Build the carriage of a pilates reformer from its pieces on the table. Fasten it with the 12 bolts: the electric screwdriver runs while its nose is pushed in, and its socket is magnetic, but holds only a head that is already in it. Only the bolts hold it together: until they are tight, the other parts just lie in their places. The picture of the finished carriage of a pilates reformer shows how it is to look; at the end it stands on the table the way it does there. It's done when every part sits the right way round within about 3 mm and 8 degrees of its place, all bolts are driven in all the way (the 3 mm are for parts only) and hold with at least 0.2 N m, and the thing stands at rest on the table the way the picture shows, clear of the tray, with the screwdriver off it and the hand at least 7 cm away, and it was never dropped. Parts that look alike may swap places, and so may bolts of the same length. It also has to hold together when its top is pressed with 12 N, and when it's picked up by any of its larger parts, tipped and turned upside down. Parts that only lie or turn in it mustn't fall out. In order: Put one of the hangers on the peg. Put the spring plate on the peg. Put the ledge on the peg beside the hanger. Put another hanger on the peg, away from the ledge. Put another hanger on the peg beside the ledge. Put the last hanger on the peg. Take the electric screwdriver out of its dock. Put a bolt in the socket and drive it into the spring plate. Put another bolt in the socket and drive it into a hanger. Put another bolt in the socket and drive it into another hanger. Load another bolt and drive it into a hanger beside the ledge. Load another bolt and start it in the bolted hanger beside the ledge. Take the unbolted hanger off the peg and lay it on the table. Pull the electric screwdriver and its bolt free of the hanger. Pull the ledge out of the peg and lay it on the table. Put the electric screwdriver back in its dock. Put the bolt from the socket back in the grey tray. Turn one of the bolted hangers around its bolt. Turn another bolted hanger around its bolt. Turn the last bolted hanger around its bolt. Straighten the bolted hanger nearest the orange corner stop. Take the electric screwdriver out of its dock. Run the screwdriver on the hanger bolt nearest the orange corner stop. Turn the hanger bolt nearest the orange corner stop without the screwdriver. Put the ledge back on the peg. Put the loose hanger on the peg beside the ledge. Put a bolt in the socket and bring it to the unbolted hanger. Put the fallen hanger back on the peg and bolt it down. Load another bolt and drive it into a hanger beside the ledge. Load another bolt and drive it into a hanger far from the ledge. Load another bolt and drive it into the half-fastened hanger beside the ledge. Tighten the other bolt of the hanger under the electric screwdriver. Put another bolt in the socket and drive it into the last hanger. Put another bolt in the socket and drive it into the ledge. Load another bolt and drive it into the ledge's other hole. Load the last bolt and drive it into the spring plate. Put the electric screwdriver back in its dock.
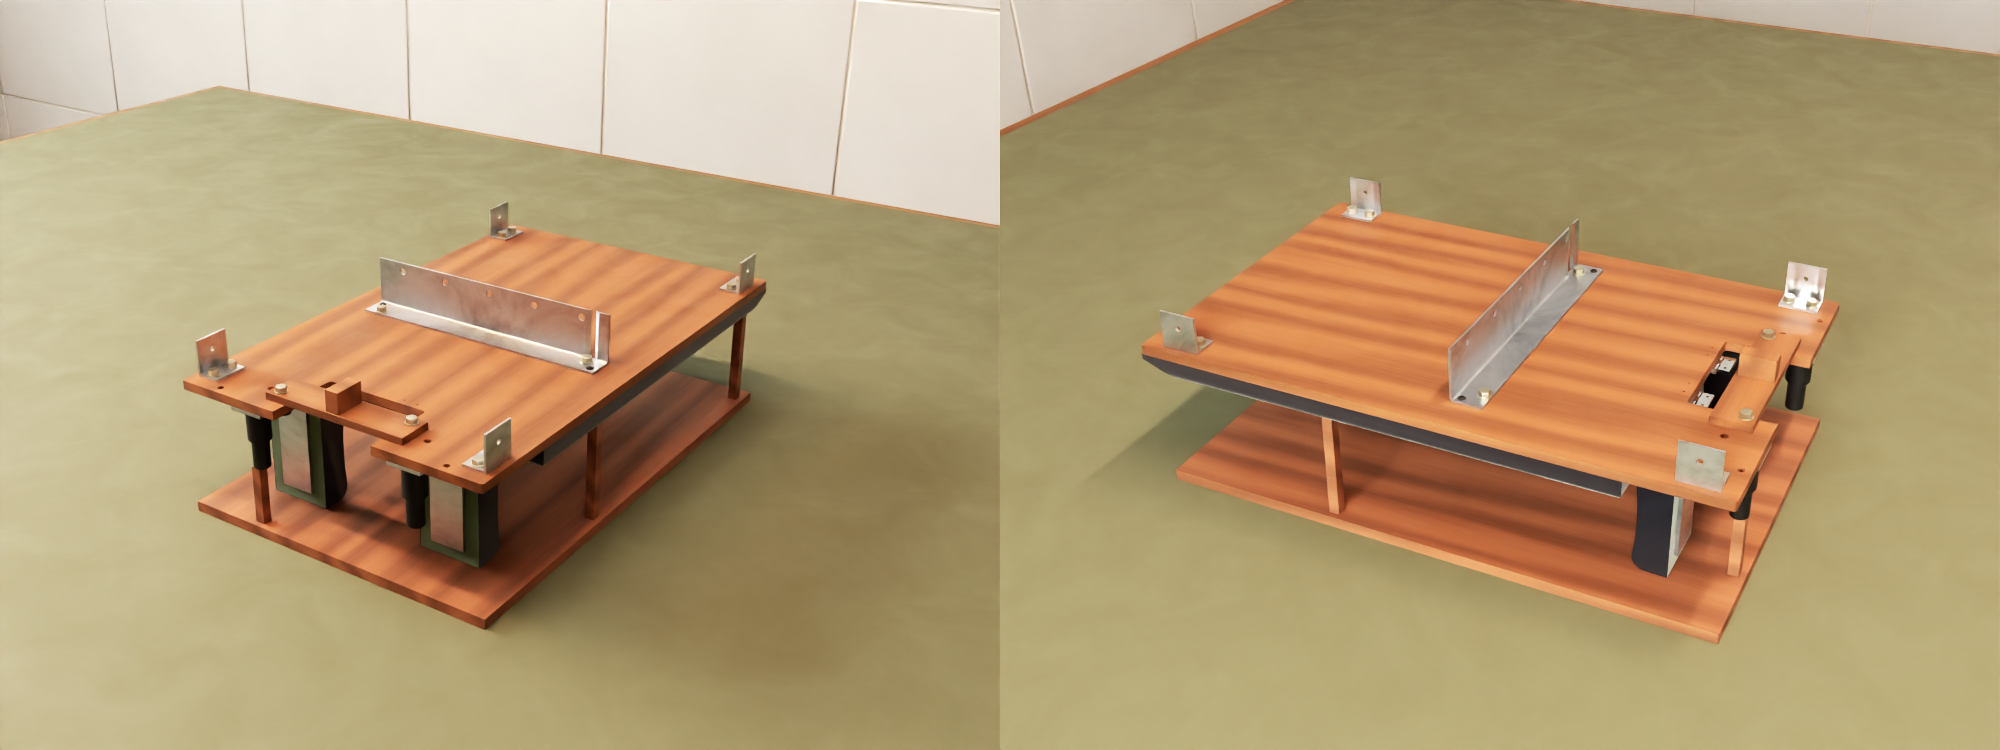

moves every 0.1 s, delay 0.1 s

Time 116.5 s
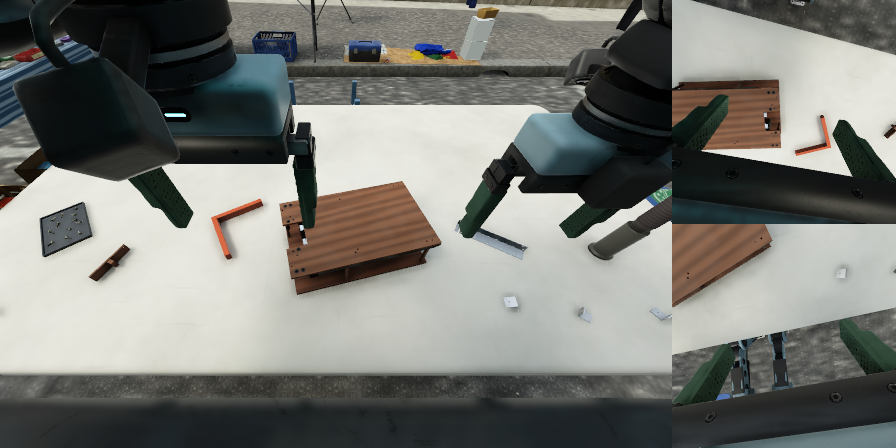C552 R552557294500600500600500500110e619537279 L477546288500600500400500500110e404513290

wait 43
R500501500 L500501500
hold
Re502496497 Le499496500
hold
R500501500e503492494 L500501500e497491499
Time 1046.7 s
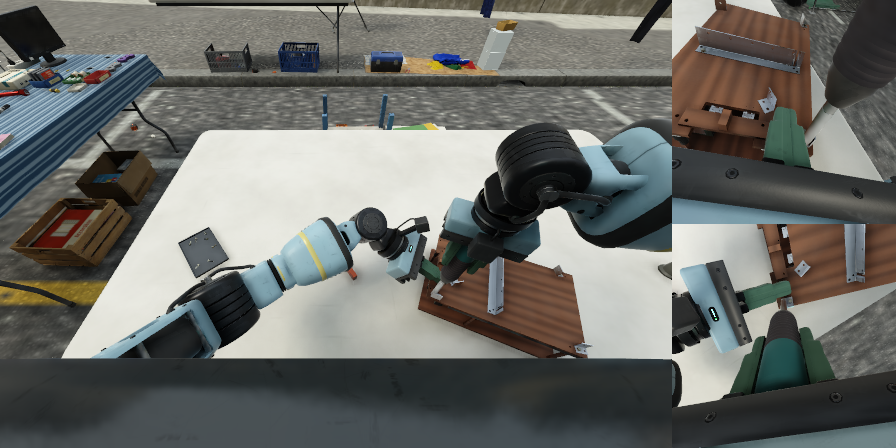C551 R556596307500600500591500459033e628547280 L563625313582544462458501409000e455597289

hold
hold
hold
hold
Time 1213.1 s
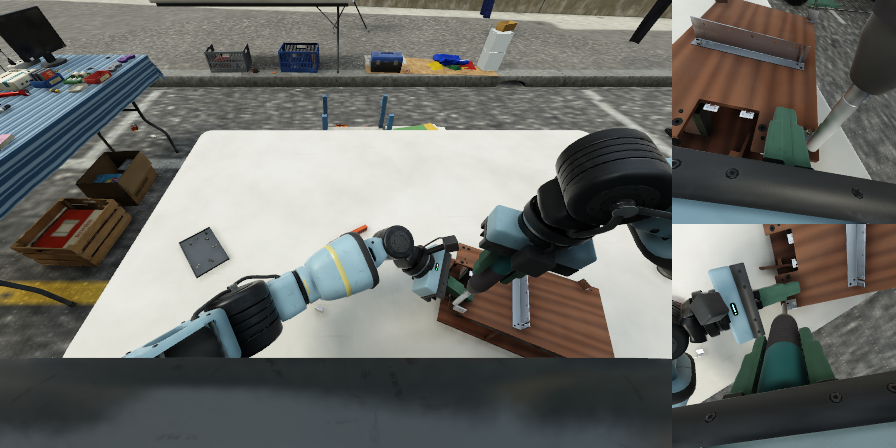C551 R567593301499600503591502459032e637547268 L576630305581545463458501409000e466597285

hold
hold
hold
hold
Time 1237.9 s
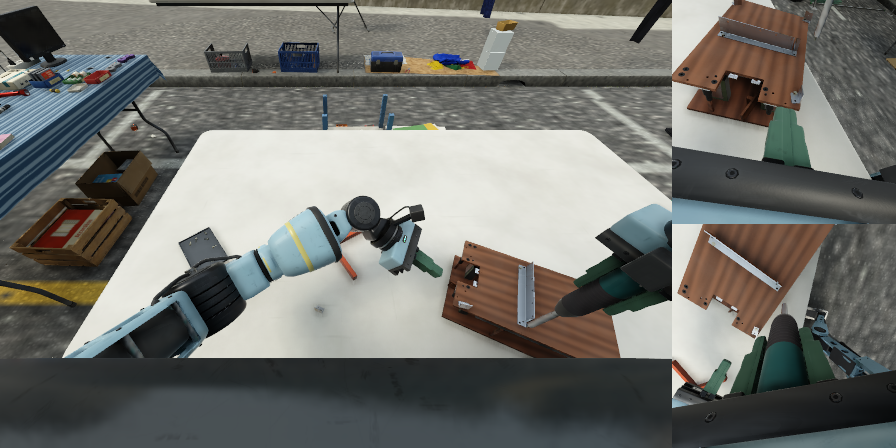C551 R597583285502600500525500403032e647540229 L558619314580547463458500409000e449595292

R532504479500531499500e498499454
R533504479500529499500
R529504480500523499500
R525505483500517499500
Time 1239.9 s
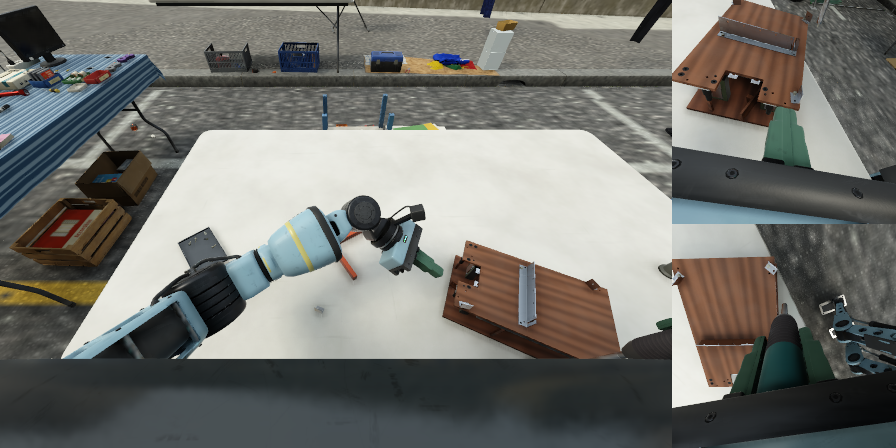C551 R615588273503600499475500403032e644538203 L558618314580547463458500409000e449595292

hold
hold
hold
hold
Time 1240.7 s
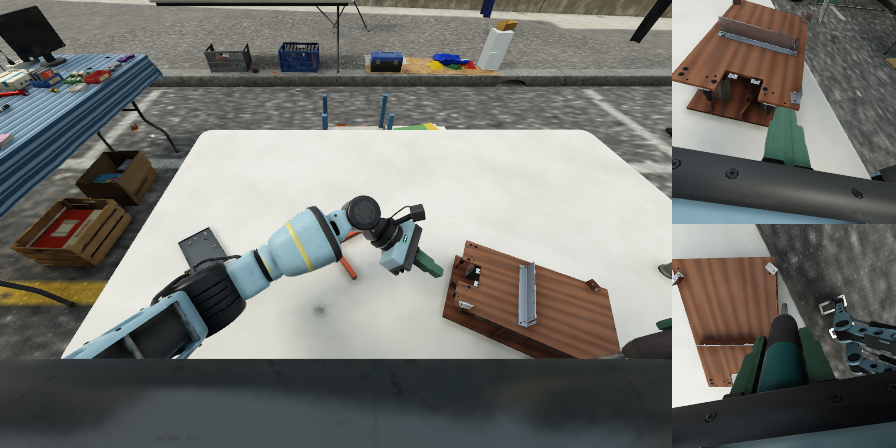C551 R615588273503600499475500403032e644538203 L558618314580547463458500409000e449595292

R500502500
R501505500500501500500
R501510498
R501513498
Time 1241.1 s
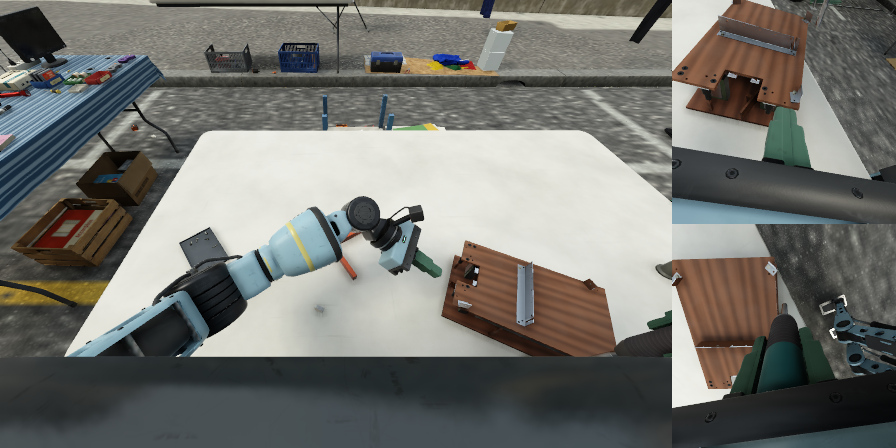C552 R617596267503600499474500403032e646543197 L559623308580547463458500409000e451598285

R500516499
R500516500
R500514500
R500510500
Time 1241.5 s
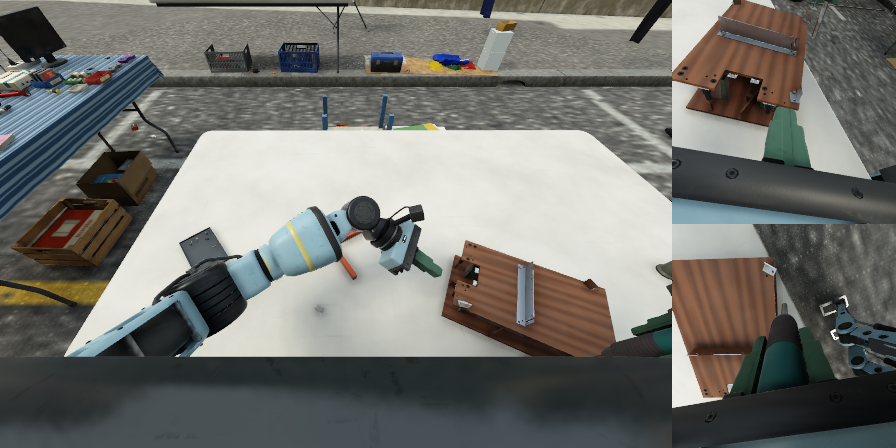C552 R617602267503600499474500403032e646543197 L559623308580547463458500409000e451598285

R500506500
R501503502
R503500506
R505499509500498500500
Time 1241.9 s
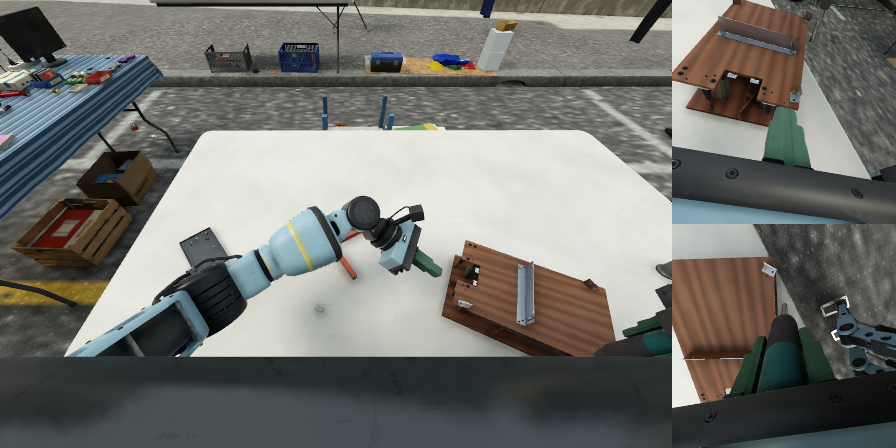C552 R618605268503600499474500403032e646543198 L559623308580547463458500409000e451598286

R508498509500497500500
R509498508500496500500
R509498508501495499500
R509499510503495498500
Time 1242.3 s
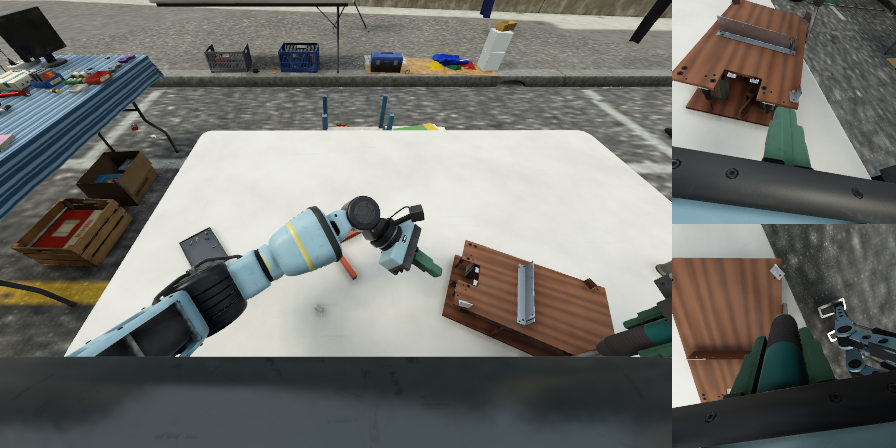C552 R621604271502600496480497402032e647543201 L559623308580547463458500409000e451598286

R510499511503495498500
R510499512503496499500
R509498512503496499500
R509498512503495499500
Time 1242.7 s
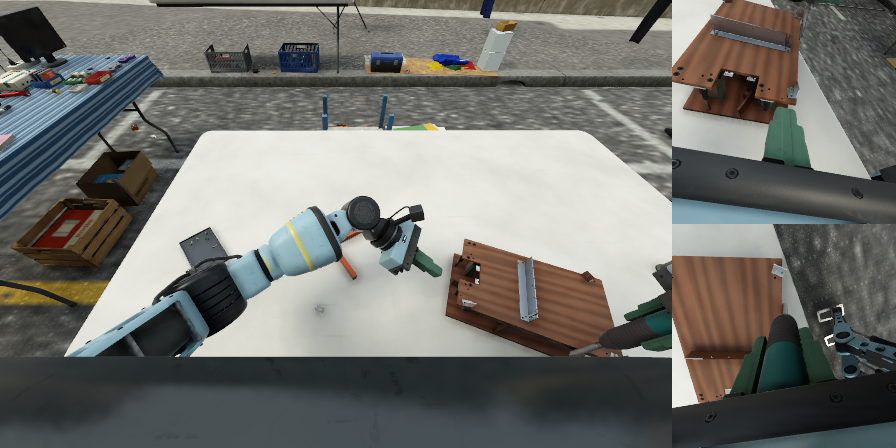C552 R625605275502600496487496401032e647543204 L559623308580547463458500409000e451598286

R509498512504495499500e500504503
R509498513504495499500
R508499513503495499500
R508499513503495499500
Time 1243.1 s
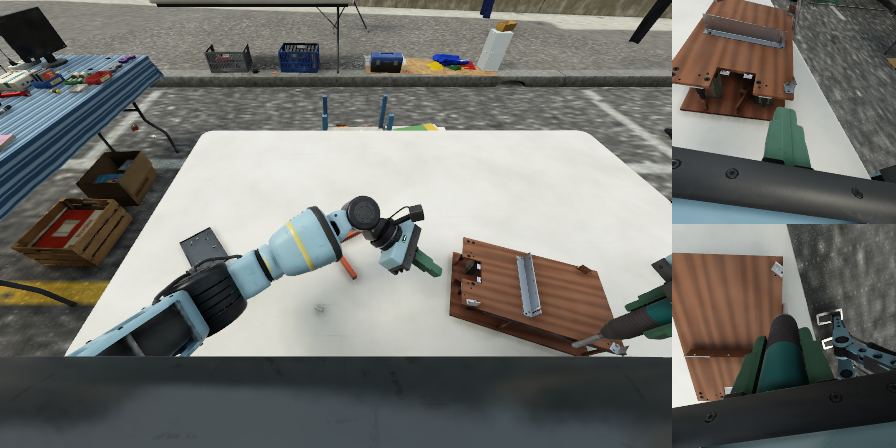C552 R628605279503600497494497400032e648544207 L559623309580547463458500409000e451598286

R507499513503496499500
R507499514504496499500
R507499514505495499500
R508498514505495498500
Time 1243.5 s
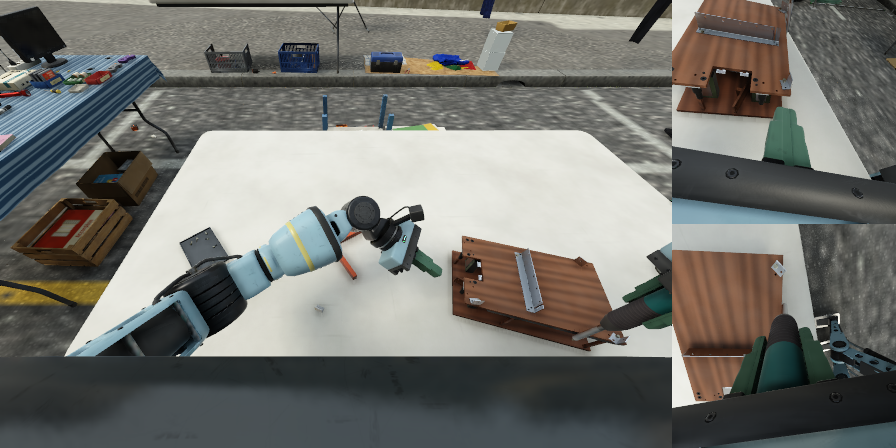C552 R631605283502600496502496400032e649544211 L559623308580547463458500409000e451598286

R508498514504495499500
R507498514504495499500
R506498514504496499500
R505499514504496499500
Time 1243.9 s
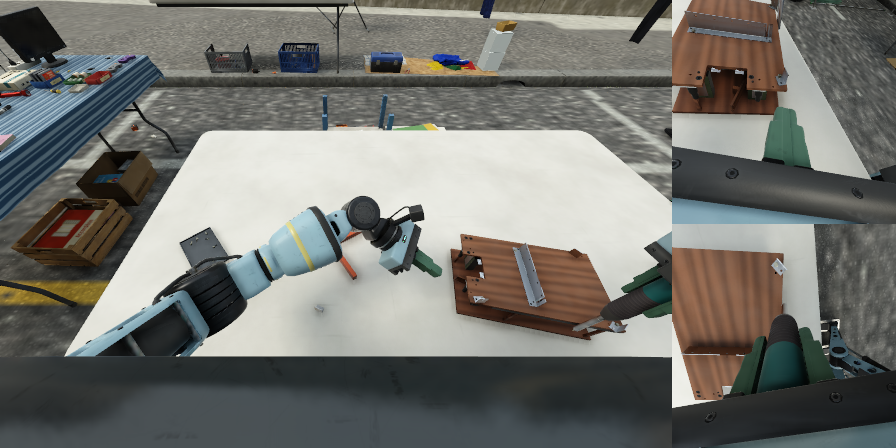C552 R634605287503600496508496400032e649545214 L559623308580547463458500409000e451598286

R505498515504495500500
R505498515504495500500
R505497515504495500500
R504498515504495499500
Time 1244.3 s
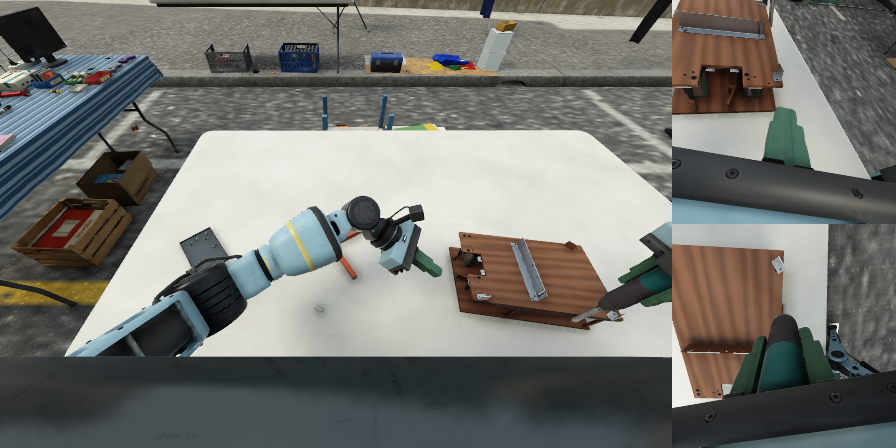C552 R636605292503600497515496401032e649545218 L559623308580547463458500409000e451598286

R504498515504495499500
R504498516504495500500
R504499516504496500500
R504498516505496500500
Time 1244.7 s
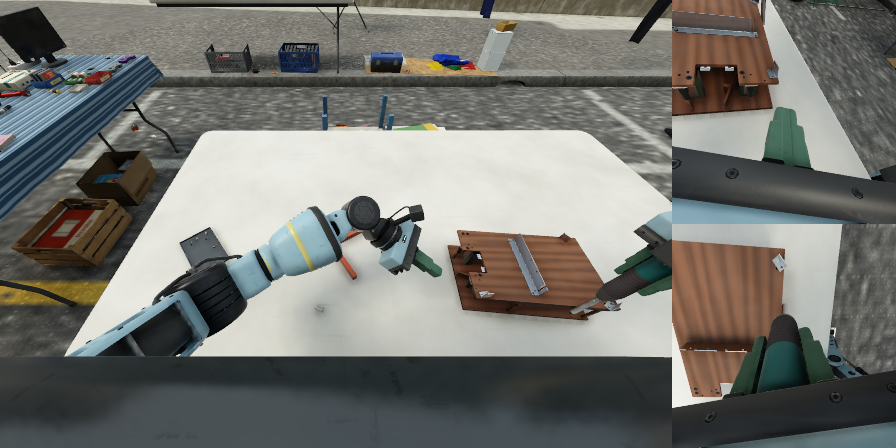C552 R638605296503600497521496402032e649546223 L559623308580547463458500409000e451598286

R503498515504495500500
R502498512504496500500
hold
R500498505
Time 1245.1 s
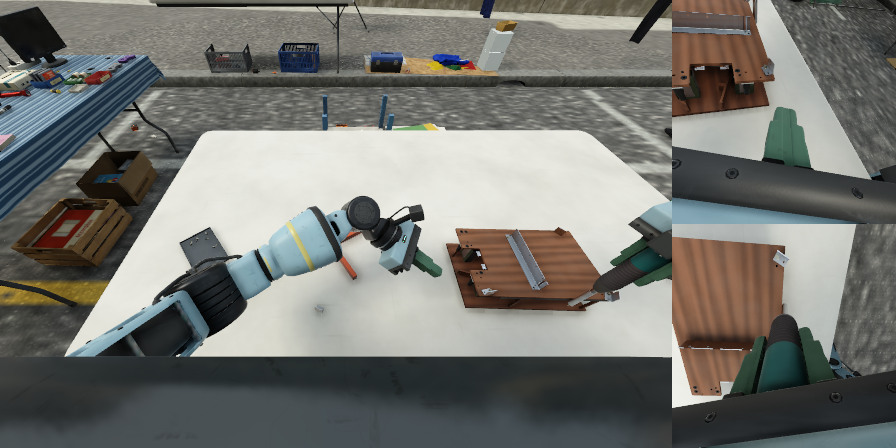C552 R639605300503600498526497404032e649546225 L559623309580547463458500409000e451598286

hold
hold
hold
R500498500
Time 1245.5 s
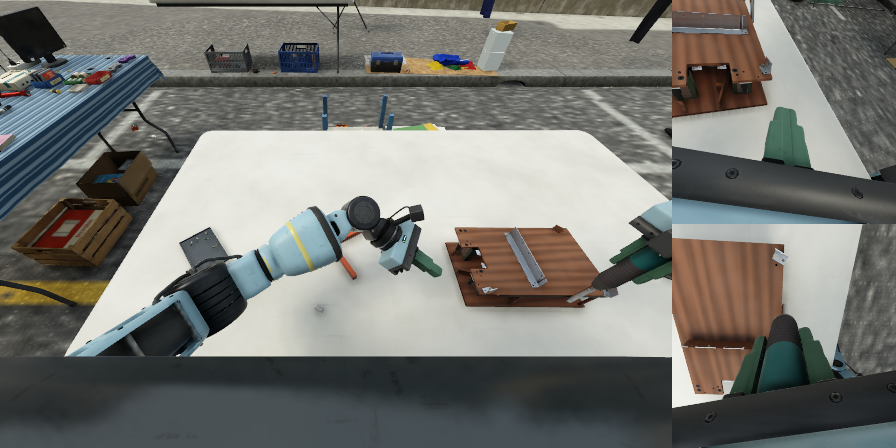C552 R639605301503600500526499403032e649546225 L559623308580547463458500409000e451598286

R500496497
R500492495
R501486495
R501480497
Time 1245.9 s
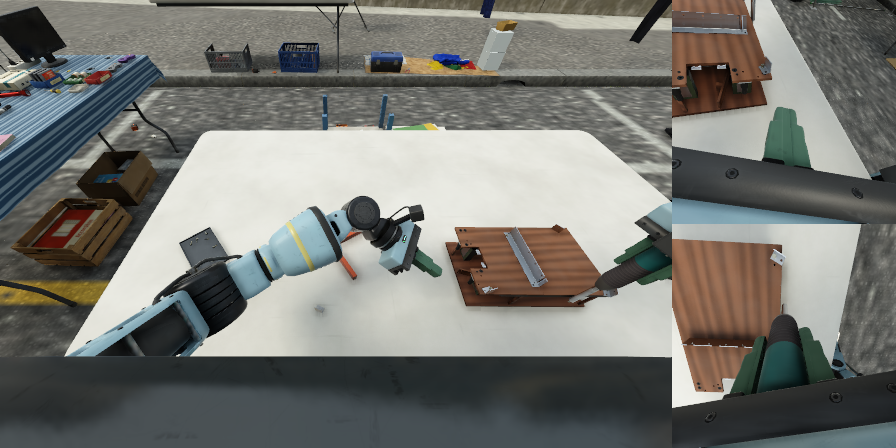C551 R638597305503600500526500403032e647542229 L558619315580547463458500409000e449595292

R500475499
R499474499
R500476499
R500482500
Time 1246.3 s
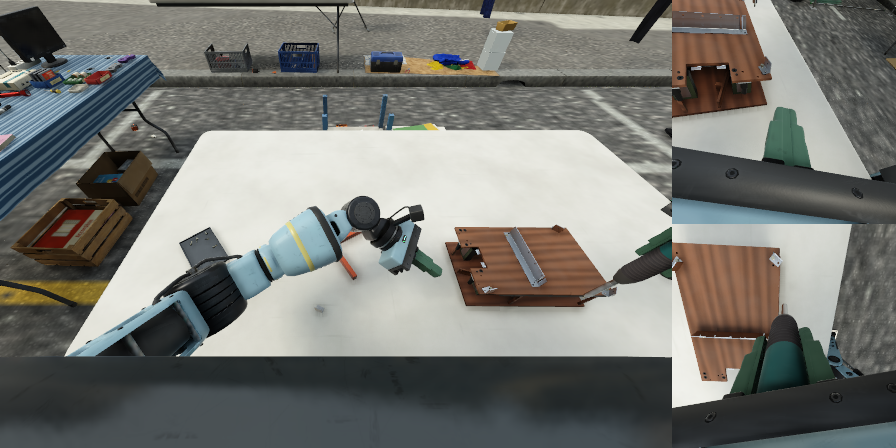C552 R639591298503600500526499403032e649545223 L559623308580547463458500409000e451598285

R500490500
R500495500
R500496500
hold
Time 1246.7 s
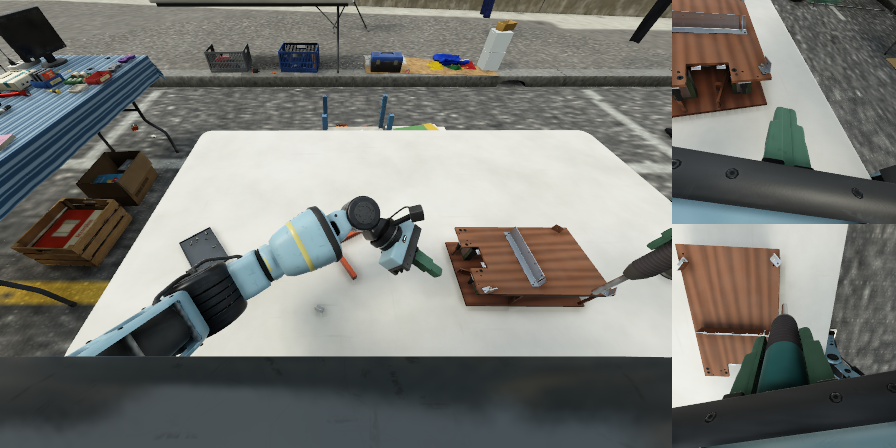C552 R639589299503600500526499403032e649544223 L559623308580547463458500409000e451598285

hold
R500498500
hold
hold
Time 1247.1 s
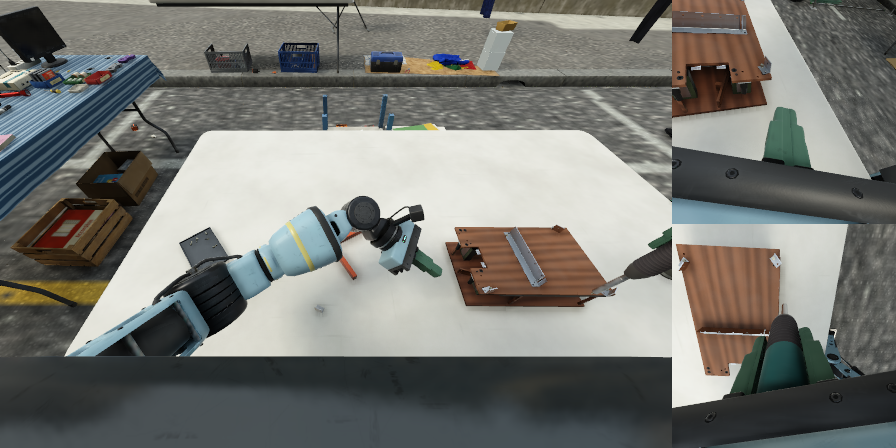C552 R639588299503600500526499403032e649544223 L559623308580547463458500409000e451598285

hold
hold
hold
hold
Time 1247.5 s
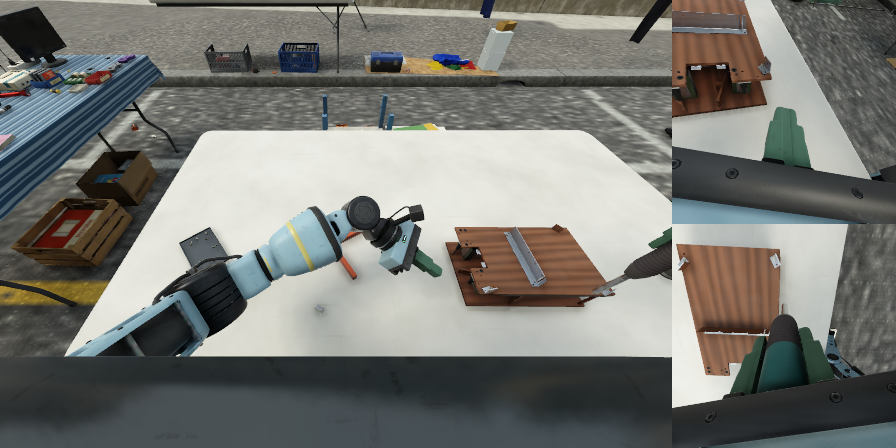C552 R639588299503600500526499403032e649544223 L559623308580547463458500409000e451598285

hold
hold
hold
hold
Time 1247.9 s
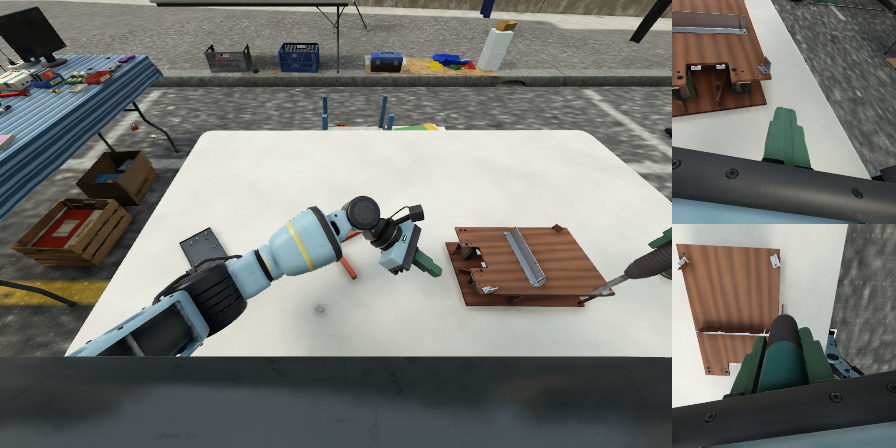C552 R639588299503600500526499403032e649544223 L559623308580547463458500409000e451598285

hold
hold
hold
hold
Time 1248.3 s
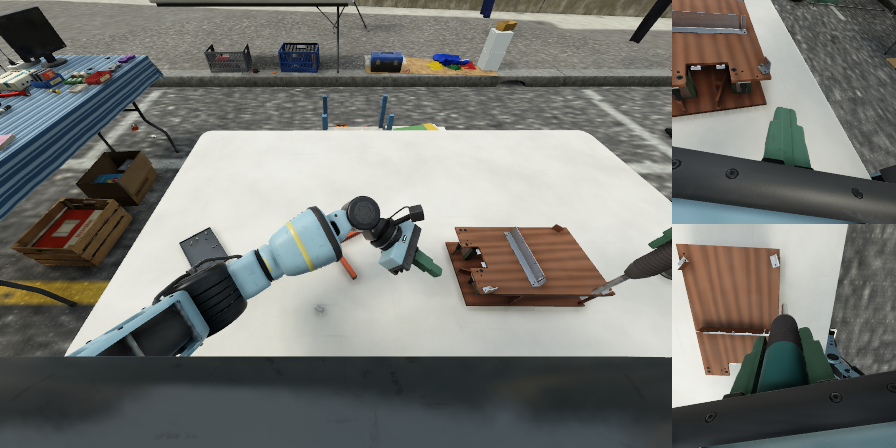C552 R639588299503600500526499403032e649544223 L559623308580547463458500409000e451598285

hold
hold
hold
hold
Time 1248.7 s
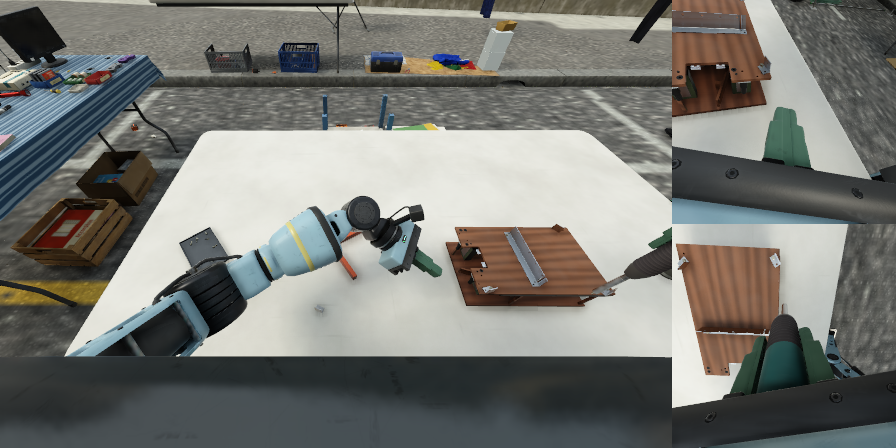C552 R639588299503600500526499403032e649544223 L559623308580547463458500409000e451598285

hold
hold
hold
hold
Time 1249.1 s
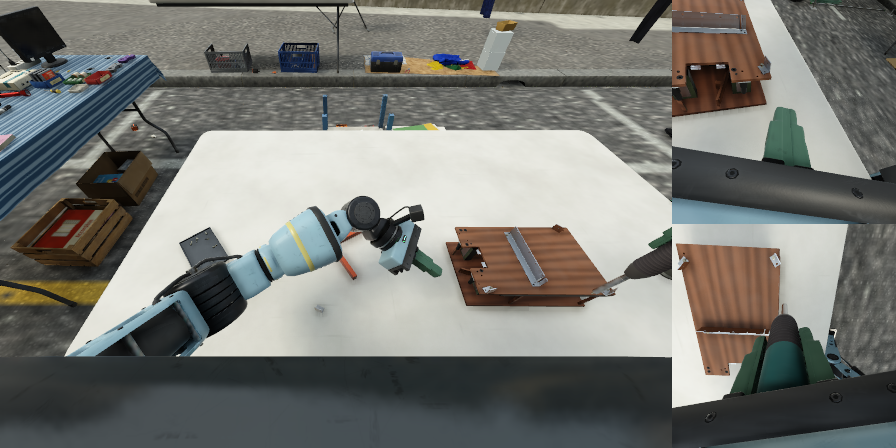C552 R639588299503600500526499403032e649544223 L559623308580547463458500409000e451598285

hold
hold
hold
hold
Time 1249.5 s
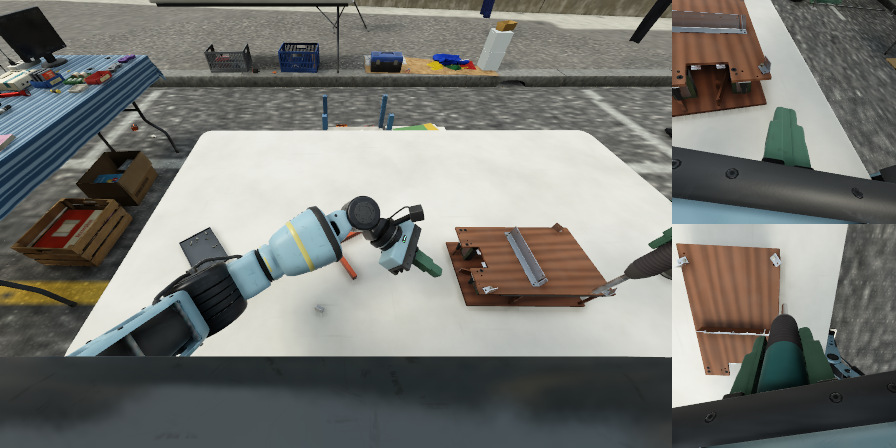C552 R639588299503600500526499403032e649544223 L559623308580547463458500409000e451598285

hold
hold
hold
hold
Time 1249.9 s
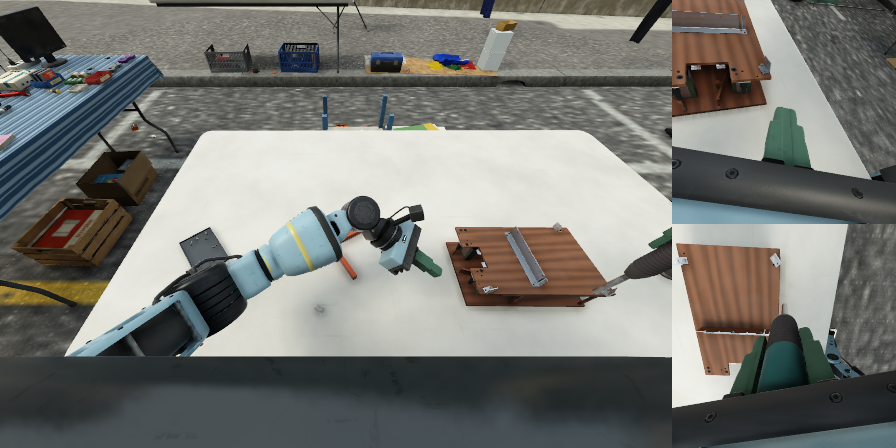C552 R639588299503600500526499403032e649544223 L559623308580547463458500409000e451598285

hold
hold
hold
hold
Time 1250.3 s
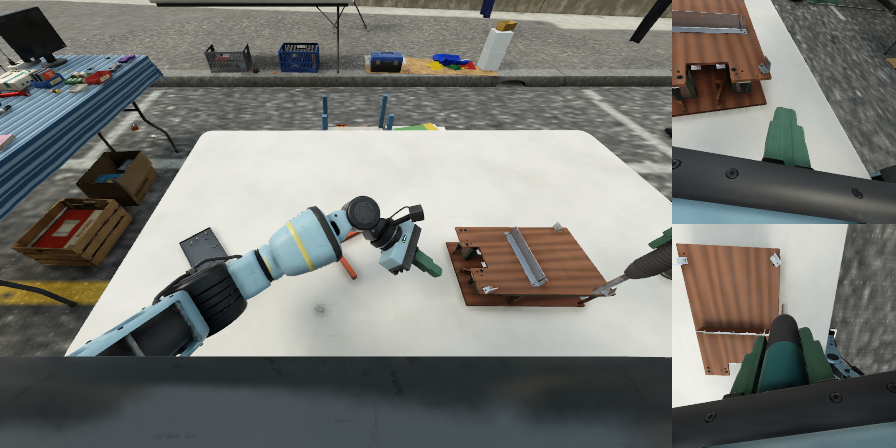C552 R639588299503600500526499403032e649544223 L559623308580547463458500409000e451598285

hold
hold
hold
hold
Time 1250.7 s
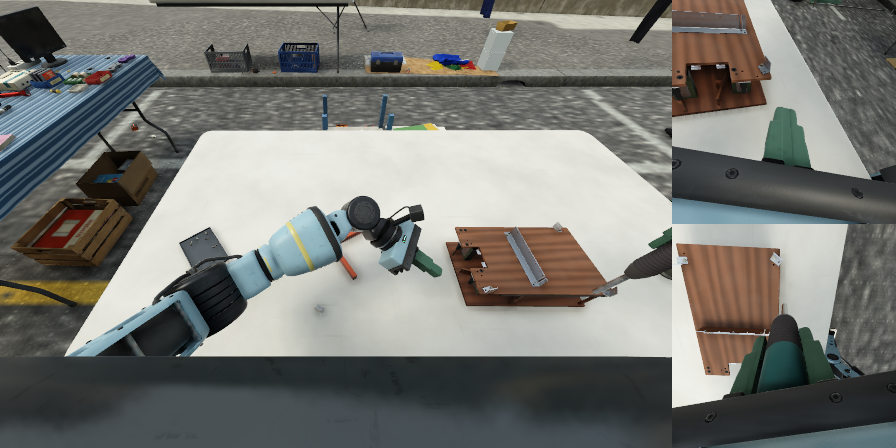C552 R639588299503600500526499403032e649544223 L559623308580547463458500409000e451598285

hold
hold
hold
hold
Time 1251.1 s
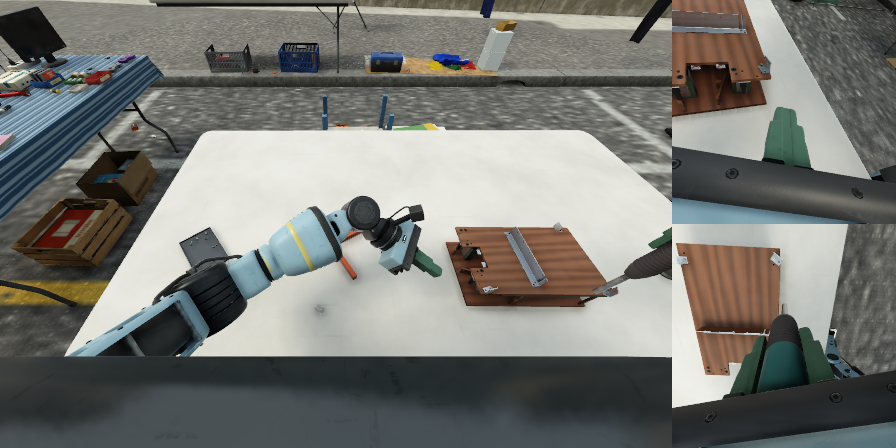C552 R639588299503600500526499403032e649544223 L559623308580547463458500409000e451598285

hold
hold
hold
hold
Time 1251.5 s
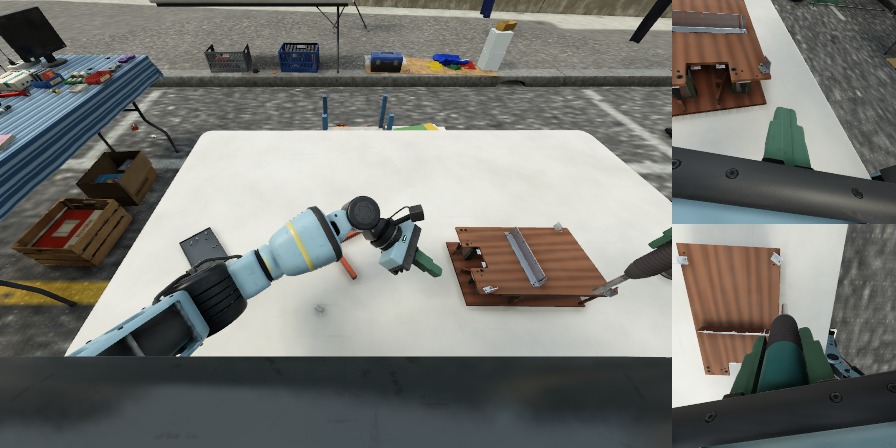C552 R639588299503600500526499403032e649544223 L559623308580547463458500409000e451598285

hold
hold
hold
hold
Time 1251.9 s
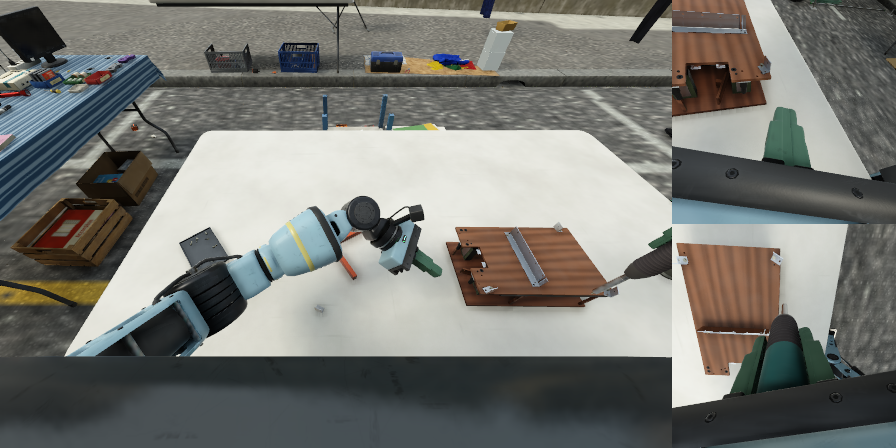C552 R639588299503600500526499403032e649544223 L559623308580547463458500409000e451598285

hold
hold
hold
hold
